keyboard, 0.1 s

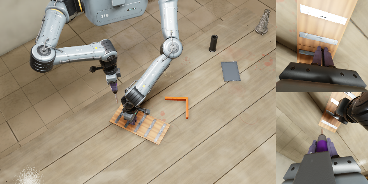R -219 1348 1006, 1 100 0, 11 0 -99, 34. L -133 1534 895, 0 100 0, -45 0 -89, 11. Base. Camera 1563, -6 81 58, 100 7 0

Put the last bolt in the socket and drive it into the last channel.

R> x34 L> f2
